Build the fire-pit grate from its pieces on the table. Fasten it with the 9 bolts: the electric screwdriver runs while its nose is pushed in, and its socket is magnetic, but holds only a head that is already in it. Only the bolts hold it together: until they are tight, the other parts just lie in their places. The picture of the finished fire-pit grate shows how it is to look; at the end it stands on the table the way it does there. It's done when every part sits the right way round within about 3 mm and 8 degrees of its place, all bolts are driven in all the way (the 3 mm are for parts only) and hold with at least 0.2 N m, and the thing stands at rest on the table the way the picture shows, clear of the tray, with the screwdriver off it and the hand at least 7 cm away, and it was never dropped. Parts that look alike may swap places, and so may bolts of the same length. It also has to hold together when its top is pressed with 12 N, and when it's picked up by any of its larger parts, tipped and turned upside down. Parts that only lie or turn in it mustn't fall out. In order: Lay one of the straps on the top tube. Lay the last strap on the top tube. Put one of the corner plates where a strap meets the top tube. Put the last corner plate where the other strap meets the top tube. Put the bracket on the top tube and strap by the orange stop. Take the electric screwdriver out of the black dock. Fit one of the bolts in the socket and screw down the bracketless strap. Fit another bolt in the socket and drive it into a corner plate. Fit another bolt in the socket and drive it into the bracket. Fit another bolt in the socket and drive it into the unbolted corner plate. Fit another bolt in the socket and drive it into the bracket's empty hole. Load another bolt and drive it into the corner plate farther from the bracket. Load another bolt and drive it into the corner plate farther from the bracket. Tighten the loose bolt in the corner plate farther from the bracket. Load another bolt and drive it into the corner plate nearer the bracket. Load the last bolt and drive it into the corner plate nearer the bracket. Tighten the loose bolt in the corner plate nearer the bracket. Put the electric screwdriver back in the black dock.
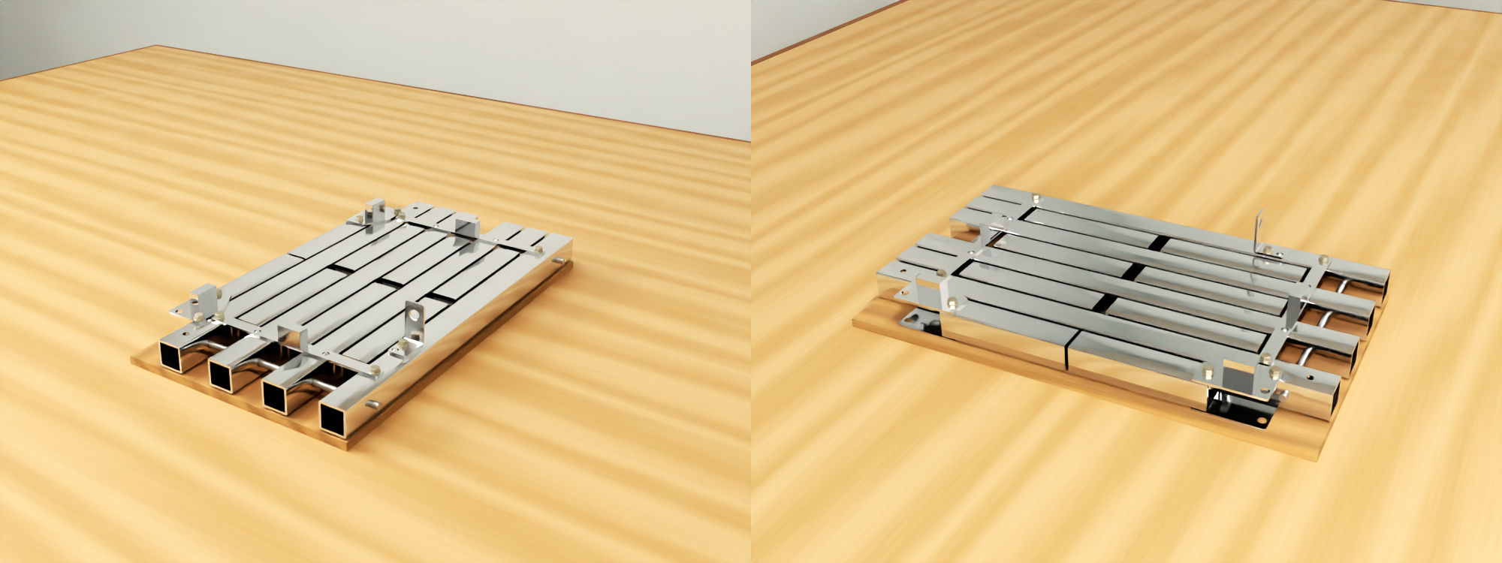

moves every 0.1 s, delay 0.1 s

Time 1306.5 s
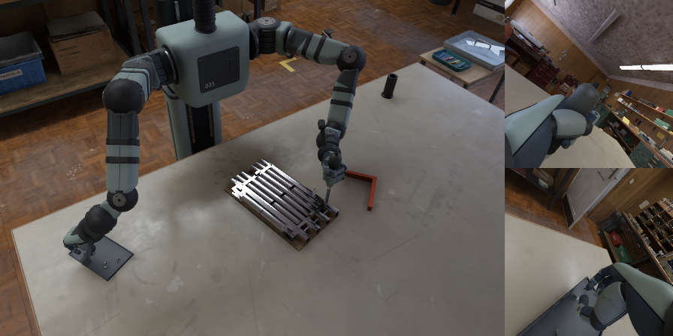C545 R395731393500600500405500531004t515528591i515552592m505536562r491534555e432637437 L552694428433489426426510566000t531445585i516472562m505473561r493476557e582665529

L501499503
hold
L499498501
L499499501t497494496
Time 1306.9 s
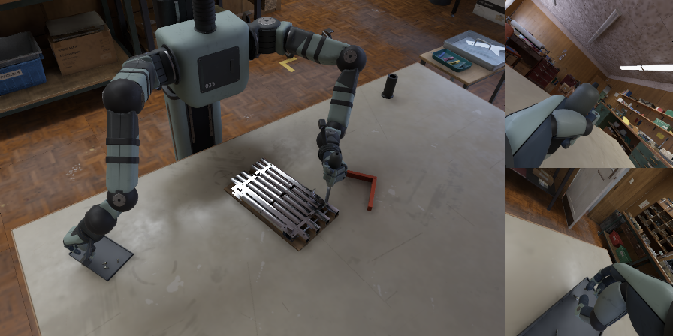C545 R395731393500600500405500531004t515528591i515552592m505536562r491534555e432637437 L552694428433489426426510566000t531445585i516472562m505473561r493476558e582665529

L499500501
hold
hold
hold
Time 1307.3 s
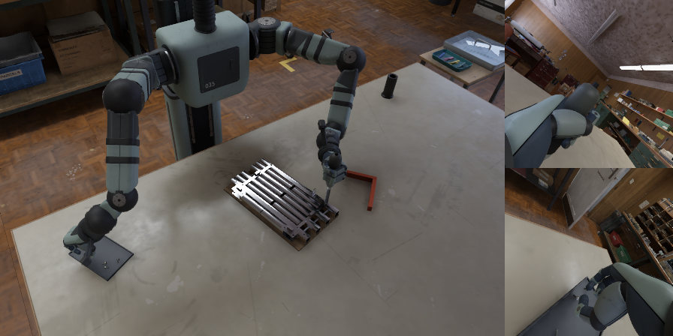C545 R395731393500600500405500531004t515528591i515552592m505536562r491534555e432637437 L552694428433489426426510566000t531445586i516472562m504473561r492476557e582666529

hold
Lt498494497
hold
hold
hold
hold
hold
Lm500490487
hold
hold
hold
hold
hold
hold
hold
Lr498489485
hold
hold
hold
hold
Lr499489485
hold
hold
hold
Lr500489486
hold
hold
hold
hold
hold
hold
hold
hold
hold
hold
hold
hold
hold
Lm501490486
Lt497493496r499489485
hold
hold
hold
hold
hold
hold
Li502491484
Lm500490487
hold
hold
hold
hold
hold
hold
hold
hold
Lr498489486
Lm499490486
hold
hold
hold
hold
Li502491483r499489485
Lm501490487
Lt498493495
Lr500489486
hold
hold
hold
hold
hold
Lt498494496
hold
hold
hold
hold
Lt497494497
hold
Lm500490486r499489485
hold
hold
hold
hold
hold
Li501491483
hold
hold
hold
hold
hold
Li502491483
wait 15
Lm499490487
hold
Lr498489485
hold
hold
Lt498494497m501490486
hold
Lr499489486
Lt498494496
Lr500489485
hold
hold
Li502491483
hold
hold
Lt498494496
hold
hold
hold
hold
hold
hold
hold
hold
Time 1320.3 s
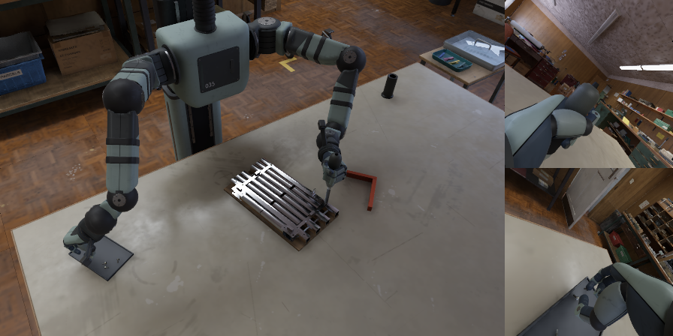C545 R395731393500600500405500531004t515528591i515552592m505536562r491534555e432637437 L552694428433489426426510566000t531445585i516472562m505473561r493476557e582666529

hold
hold
hold
Lm500490487
Lt497494497
hold
hold
hold
hold
hold
hold
hold
hold
hold
Lr499489486
hold
hold
Lt498494496
hold
hold
hold
hold
hold
hold
hold
hold
hold
hold
hold
hold
hold
Lt497494496r499489485
hold
hold
hold
hold
hold
hold
Lm500490486
hold
hold
Lt498495497
hold
hold
hold
hold
hold
hold
hold
hold
hold
Lt497494497
hold
hold
hold
hold
hold
Lt498494496
hold
hold
hold
hold
hold
hold
hold
hold
hold
hold
hold
hold
Lt498493496
hold
hold
hold
hold
hold
hold
hold
hold
hold
hold
Lt497494496
hold
hold
hold
hold
hold
hold
hold
hold
hold
hold
hold
hold
hold
hold
hold
hold
Lm501490487
hold
hold
hold
hold
Lm500490487
hold
hold
hold
hold
hold
hold
hold
hold
hold
Lm500490487
hold
hold
hold
Li501491483
hold
hold
Lm499490486
Li502491483
hold
hold
hold
Lm501490486
hold
hold
hold
hold
hold
hold
hold
hold
hold
hold
hold
hold
hold
hold
hold
hold
hold
Lt498494496
hold
hold
Li502491483
hold
hold
Lm500490487
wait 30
Lm500490486
hold
hold
hold
hold
hold
hold
hold
hold
hold
hold
hold
hold
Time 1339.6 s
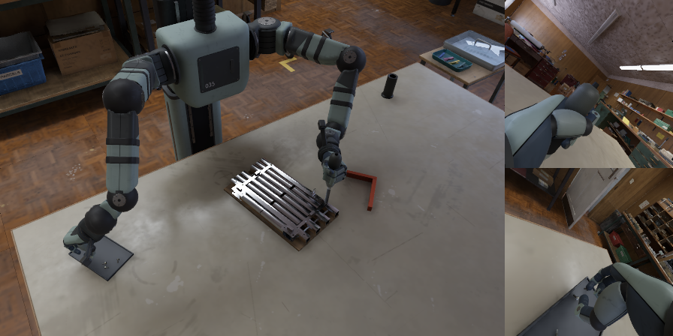C545 R395731393500600500405500531004t515528591i515552592m505536562r491534555e432637437 L552694428433489426426510566000t531445585i516472562m505473561r493476557e582666529

hold
hold
hold
hold
hold
hold
hold
hold
hold
Li503491483
hold
hold
hold
Li502491483
Lr500489485
hold
hold
hold
hold
hold
Lr499489485
hold
hold
Li501491483
hold
hold
hold
hold
hold
Lr499489485
hold
hold
Li502491483
hold
hold
hold
hold
hold
hold
hold
Lm501490487
hold
Lr498489485
hold
hold
Lm500490487
hold
hold
Lr499489486
hold
hold
Lr500489485
hold
hold
hold
hold
hold
hold
Lm500490486
hold
hold
hold
hold
hold
hold
hold
hold
hold
Lm499490487
Lr499489486
hold
hold
hold
Lm500490487
hold
Lt497494497
Lm501490486
hold
hold
hold
hold
hold
hold
hold
hold
hold
hold
Lr498489485
Lt498494496
hold
Lr499489485
hold
hold
hold
hold
hold
hold
Lm500490487r500489485
hold
hold
hold
hold
hold
hold
hold
hold
hold
Lr499489485
hold
hold
hold
hold
hold
hold
hold
hold
Lm499490486
hold
hold
hold
Lm500490486
hold
hold
hold
Lm501490486
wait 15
Lm500490487
hold
hold
hold
hold
Lr498489485
hold
L500499502
L500499503
hold
Lr499489485
